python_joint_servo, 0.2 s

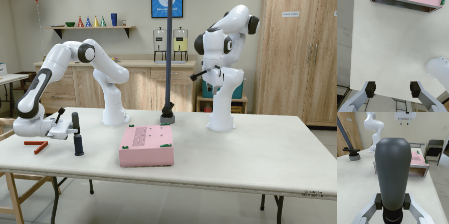R joints -15 45 -8 101 56 111 -155, 559 -368 139, -33 94 -9, 94 33 0, 33. L joints 38 -30 -26 146 -14 63 -49, 449 298 331, 0 0 -100, -94 -34 0, 60. Camera 1748 316 617, -94 -17 -29, -17 99 -1
right.servo_j([-0.260, 0.778, -0.138, 1.755, 0.969, 1.936, -2.709])
right.gripper.move(0.033)
left.servo_j([0.655, -0.522, -0.462, 2.540, -0.249, 1.092, -0.856])
left.gripper.move(0.060)

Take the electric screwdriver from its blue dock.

right.servo_j([-0.260, 0.775, -0.138, 1.757, 0.969, 1.936, -2.707])
right.gripper.move(0.000)
